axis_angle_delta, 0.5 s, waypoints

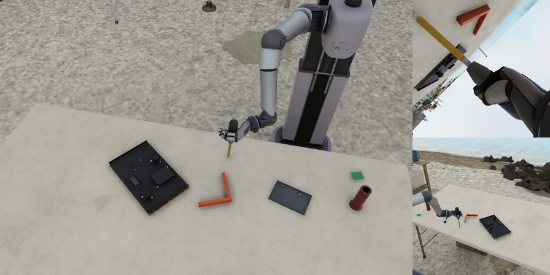R 552 -435 160, -2 -99 -11, 100 -1 -3, 0, tips 13 39 101, 17 43 104, 5 40 102, -10 38 100. Base. Camera 1401 -297 1125, -64 -15 -76, -22 98 -1

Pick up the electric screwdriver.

position: -0.2 -0.1 8.5; rotation: 0.21 -0.95 -0.23 0.3; thumb: 0.3 2.1 -1.1; index: -0.1 -2.1 -1.2; middle: -0.1 -0.4 -0.2; ring: 0.0 -0.1 0.0
